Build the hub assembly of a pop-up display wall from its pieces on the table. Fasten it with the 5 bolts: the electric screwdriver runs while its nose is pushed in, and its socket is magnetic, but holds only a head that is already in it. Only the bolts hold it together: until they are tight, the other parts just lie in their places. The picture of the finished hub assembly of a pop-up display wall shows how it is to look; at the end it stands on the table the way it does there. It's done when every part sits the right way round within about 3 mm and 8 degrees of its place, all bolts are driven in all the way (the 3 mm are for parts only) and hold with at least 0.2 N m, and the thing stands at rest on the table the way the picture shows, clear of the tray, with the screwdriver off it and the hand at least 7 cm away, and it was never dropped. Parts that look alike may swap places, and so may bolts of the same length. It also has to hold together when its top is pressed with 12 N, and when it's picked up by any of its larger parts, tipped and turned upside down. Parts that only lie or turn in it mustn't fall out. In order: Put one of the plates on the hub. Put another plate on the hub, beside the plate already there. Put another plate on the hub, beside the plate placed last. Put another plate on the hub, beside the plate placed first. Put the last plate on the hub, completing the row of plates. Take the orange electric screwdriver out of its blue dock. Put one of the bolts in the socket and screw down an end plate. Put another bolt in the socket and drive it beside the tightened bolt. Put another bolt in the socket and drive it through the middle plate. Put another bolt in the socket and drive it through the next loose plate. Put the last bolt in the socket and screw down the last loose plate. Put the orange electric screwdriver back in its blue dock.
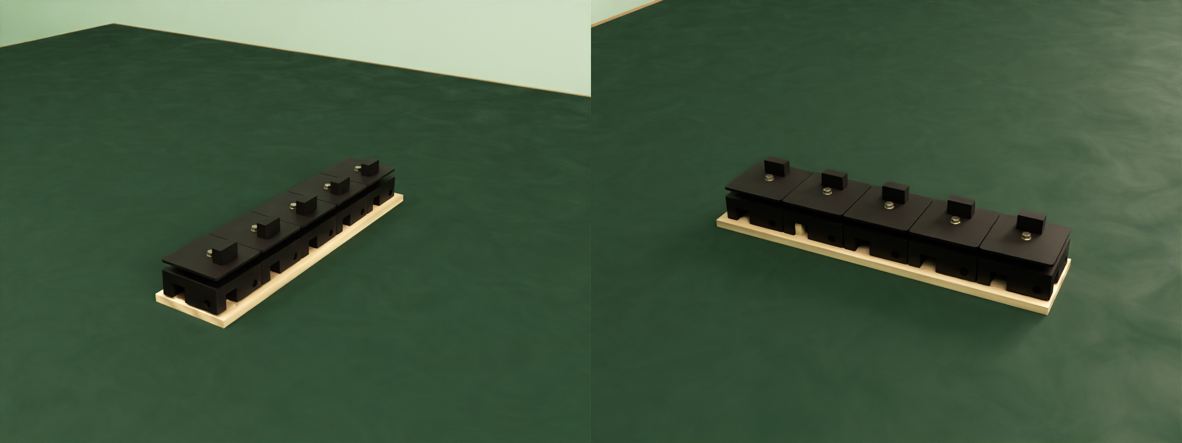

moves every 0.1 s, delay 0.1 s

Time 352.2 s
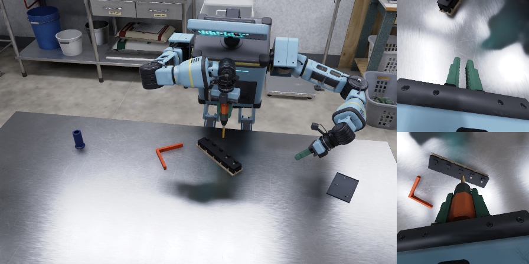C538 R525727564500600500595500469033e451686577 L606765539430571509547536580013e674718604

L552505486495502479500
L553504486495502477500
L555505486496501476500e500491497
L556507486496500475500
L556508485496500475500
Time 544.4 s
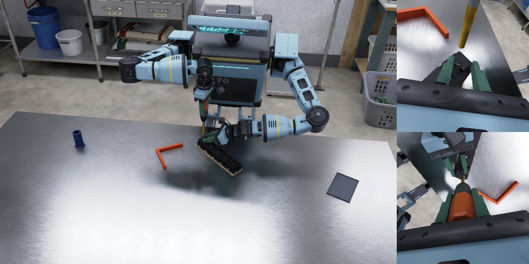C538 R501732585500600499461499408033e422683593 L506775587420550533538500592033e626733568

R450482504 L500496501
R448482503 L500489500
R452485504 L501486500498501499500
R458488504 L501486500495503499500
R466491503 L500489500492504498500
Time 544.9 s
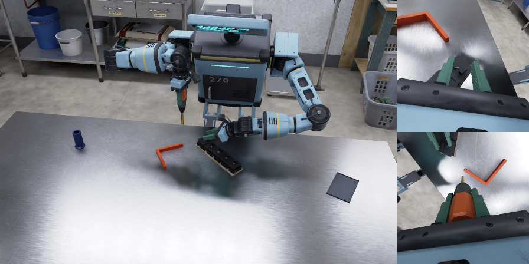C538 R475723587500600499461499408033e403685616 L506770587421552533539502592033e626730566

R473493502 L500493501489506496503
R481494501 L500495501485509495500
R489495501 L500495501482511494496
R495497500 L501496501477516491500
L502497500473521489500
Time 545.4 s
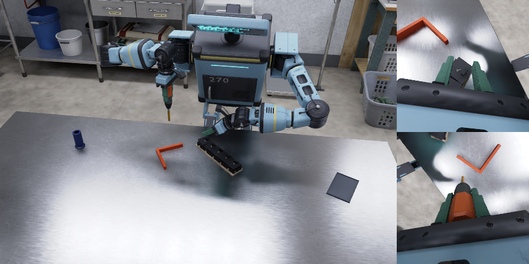C538 R464720588500600499461499408033e399686624 L506767587429564530552519583032e621722562

L502498500472525489500e467464484
Re500497502 L502499500474527488500
L503499500476528489500
L503497500478530490500e468469497
L502498501481532490500
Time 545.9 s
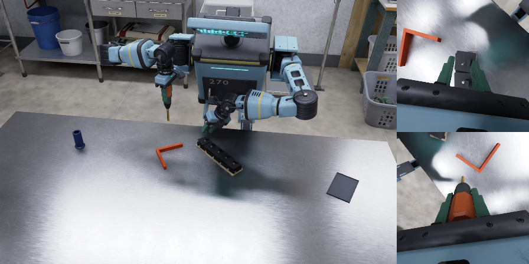C538 R463720588500600499461499408033e399685624 L508766587457588518587535535032e604705555

L502499501483534490500
L502501501485535491500
L501501500487536492500e475483504
Re500502499 L501502501489536493500
L501502501490536493500
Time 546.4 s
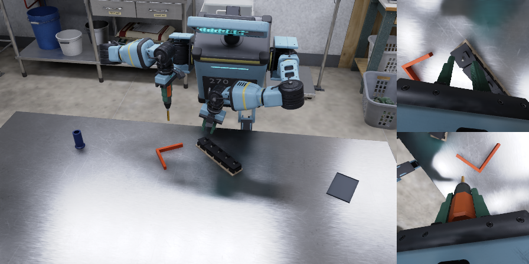C538 R463720588500600499461499408033e399684625 L509765586481598508592520465032e589694556

R500500501 L501504501492535492500e479493505
Re500498500 L500503500494531493500
L500509501496525494500
L501512500497518496500
L500510499498510498500
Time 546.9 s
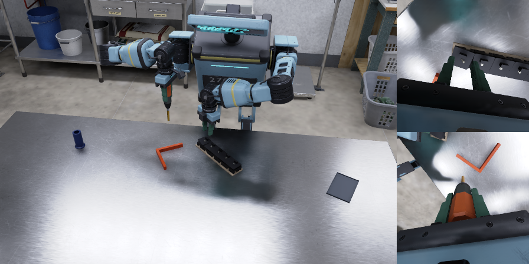C538 R463721588500600499461499408033e399686624 L509768587497600501556503417032e578691558

L500509500
hold
hold
hold
hold
hold
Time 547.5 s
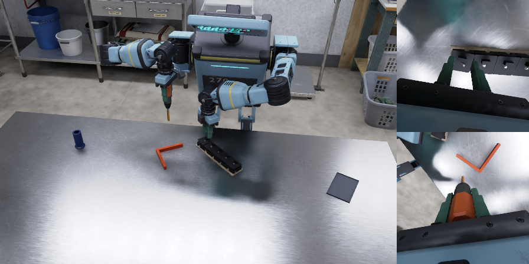C538 R463720588500600499461499408033e399685624 L509771586499600500549500413032e576692558

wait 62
L500501500
L500502501
L500504501
L500505501
L500505500501500499500
L500506500
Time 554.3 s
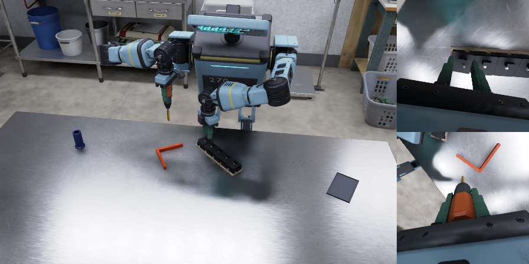C538 R463720588500600499461499408033e399685624 L509773587499600500549500413032e576693558

L500507501
L499507501
L499506501
L500506500
L501505500
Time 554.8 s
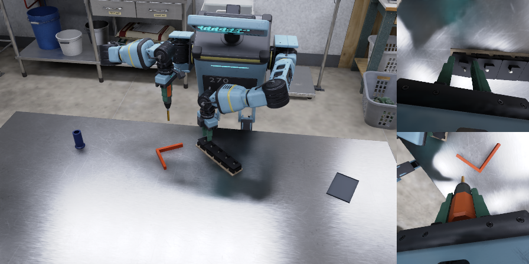C538 R463720588500600499461499408033e399685624 L508776587500600501549501413032e575696559

L501503500
hold
hold
L500500500500500500468
hold
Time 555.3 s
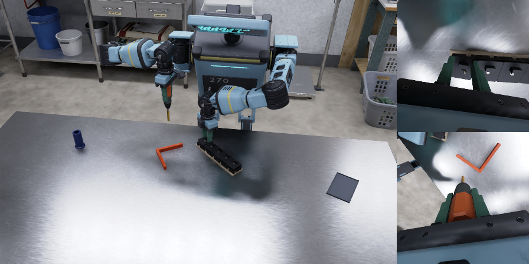C538 R463720588500600499461499408033e399685624 L509778587500600501549501413031e575697559

hold
hold
hold
hold
hold
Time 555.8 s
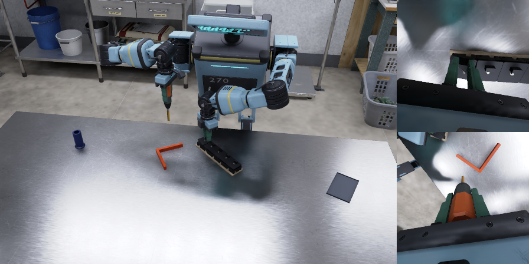C538 R463720588500600499461499408033e399685624 L509778587500600501549501413017e575697559

hold
hold
hold
hold
hold
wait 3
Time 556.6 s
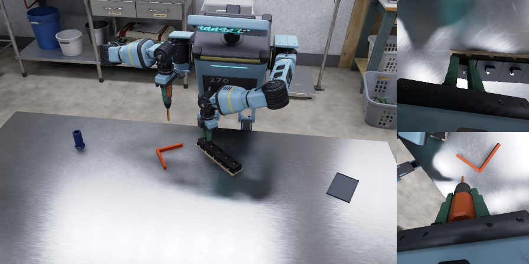C538 R463720588500600499461499408033e399685624 L509778587500600501549501413017e575697559

hold
hold
hold
hold
hold
hold
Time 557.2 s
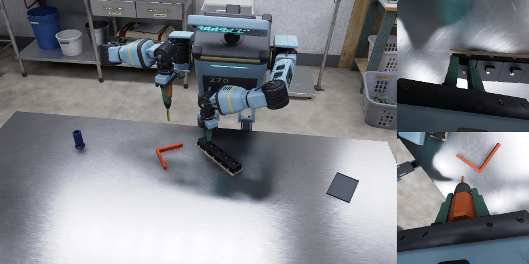C538 R463720588500600499461499408033e399685624 L509778587500600501549501413017e575697559

hold
hold
hold
hold
hold
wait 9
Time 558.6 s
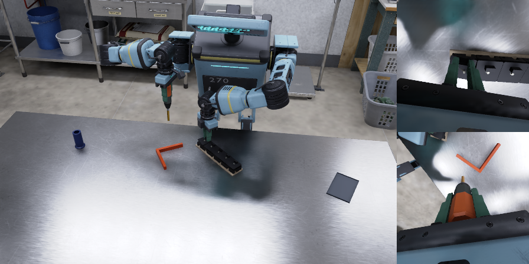C538 R463720588500600499461499408033e399685624 L509778587500600501549501413017e575697559

hold
hold
hold
hold
hold
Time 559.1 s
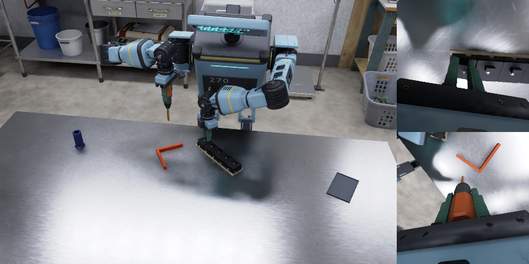C538 R463720588500600499461499408033e399685624 L509778587500600501549501413017e575697559

hold
hold
hold
hold
hold
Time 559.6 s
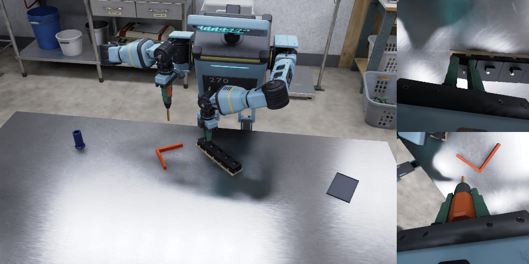C538 R463720588500600499461499408033e399685624 L509778587500600501549501413017e575697559

hold
hold
hold
hold
L500500500500498500500
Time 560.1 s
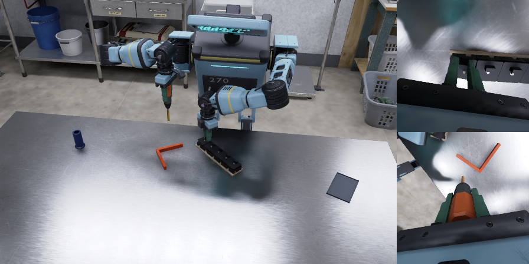C538 R463720588500600499461499408033e399685624 L509778587500600501549501413017e575697559

L500500500500495500500
L499500499500494500500e498497500
L499499499500494500500
L499499499500494500500
L499499498500495500500
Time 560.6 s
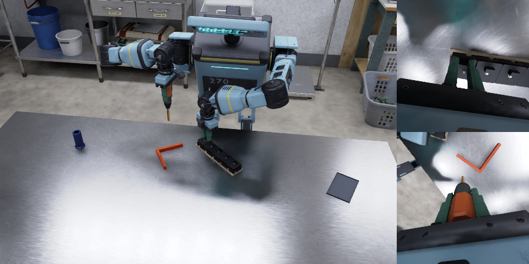C538 R463720588500600499461499408033e399686624 L508778587500600501557501418017e575696559

L500500498500496500500
hold
L499500499500499500500
hold
hold
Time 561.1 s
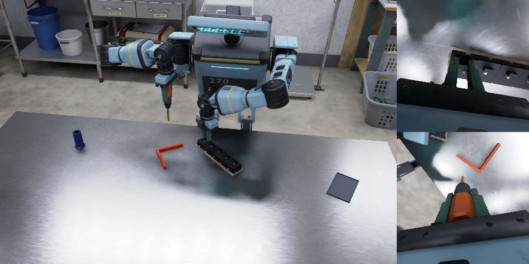C538 R463720588500600499461499408033e399686624 L508778586500600501561501421017e575696559

hold
hold
hold
hold
hold
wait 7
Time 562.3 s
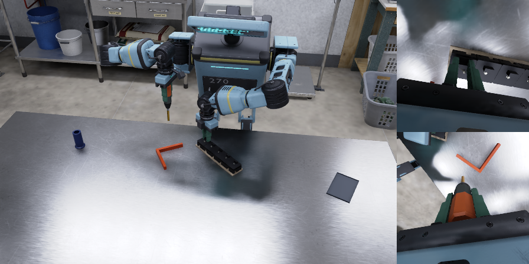C538 R463720588500600499461499408033e399686624 L508778586500600501561501421017e575696559

hold
hold
hold
hold
hold
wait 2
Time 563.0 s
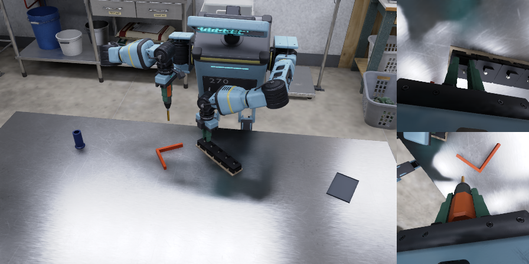C538 R463720588500600499461499408033e399686624 L508778586500600501561501421017e575696559

hold
hold
hold
hold
hold
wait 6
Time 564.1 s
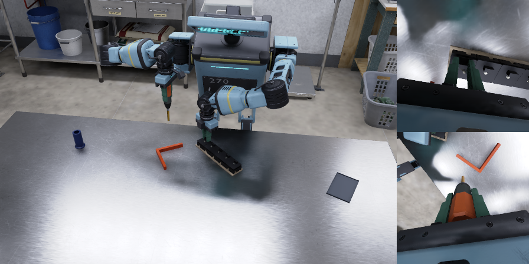C538 R463720588500600499461499408033e399686624 L508778586500600501561501421017e575696559

hold
hold
hold
hold
hold
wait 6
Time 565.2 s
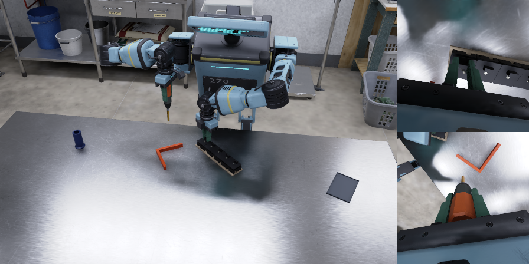C538 R463720588500600499461499408033e399686624 L508778586500600501561501421017e575696559

hold
hold
hold
hold
hold
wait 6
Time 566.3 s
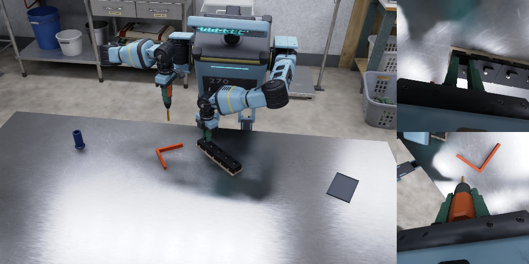C538 R463720588500600499461499408033e399686624 L508778586500600501561501421017e575696559

hold
hold
hold
hold
hold
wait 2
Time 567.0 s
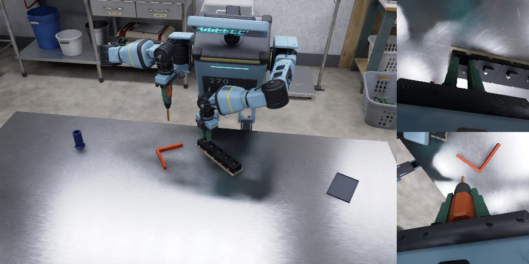C538 R463720588500600499461499408033e399686624 L508778586500600501561501421017e575696559

hold
hold
hold
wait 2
L500499500500500500515
L500499500500500500513
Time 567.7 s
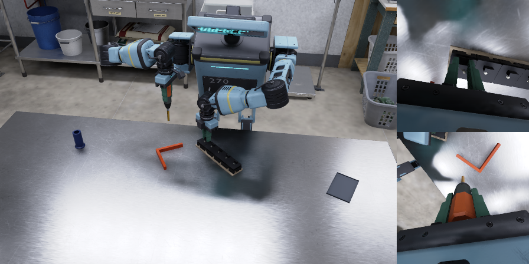C538 R463720588500600499461499408033e399686624 L508778586500600501561501421017e575696559

hold
hold
hold
L500496500
L500491500
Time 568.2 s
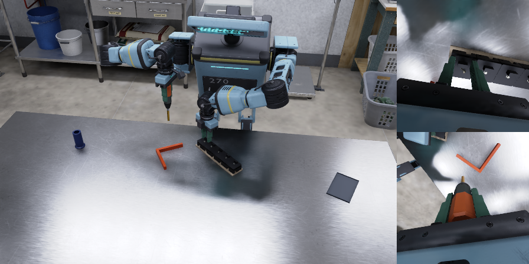C538 R463720588500600499461499408033e399686624 L508777586500600501561501421030e575696559

L500489500500505500500
L500491499500511500483
L500494499500514500500
L499496499500516500500
L499497498500522500500
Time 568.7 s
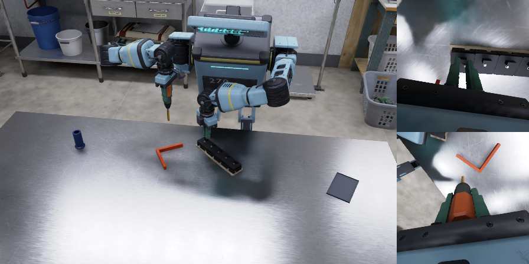C538 R463720588500600499461499408033e399686624 L508773585500600501547501412013e576694558

L499498497500528500500e500496500
Re500497501 L499500497500533500500
L498500497500535500500
L498500497500536501500
L499501497500537501500
